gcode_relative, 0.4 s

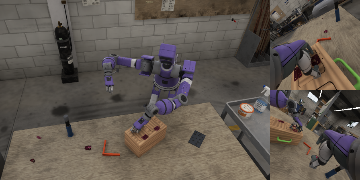R 491 -371 297, 31 14 -94, 85 40 34, 30, tips 16 16 107, 16 78 108, 6 43 75, -10 40 66. L 672 -97 153, -5 -6 -100, -79 61 0, 30, tips 16 -16 107, 16 -78 107, 6 -43 74, -10 -40 66. Base. Camera 1641 129 1386, -74 -20 -64, -28 96 3

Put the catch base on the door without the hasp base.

T1 G91 G1 X0.0 Y0.0 Z0.0 A0.0 B0.0 C0.0 S30.1
T2 G91 G1 X2.5 Y6.9 Z17.4 A0.0 B0.0 C0.0 S30.0
